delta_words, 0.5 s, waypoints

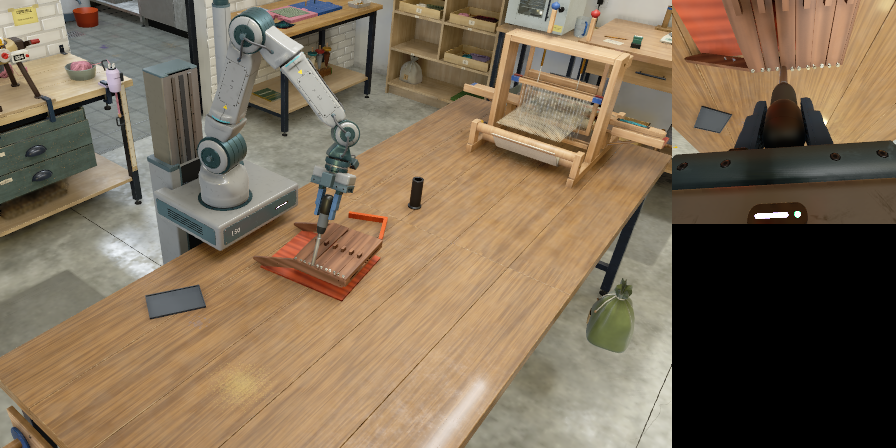R 9 885 1382, -21 91 -36, 86 -1 -50, 34. Base. Camera 1863, 2 55 83, 100 -4 0

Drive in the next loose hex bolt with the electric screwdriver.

R left 4 up 16 near 6 tipaway 3 tipright 2 close 10 B500500500
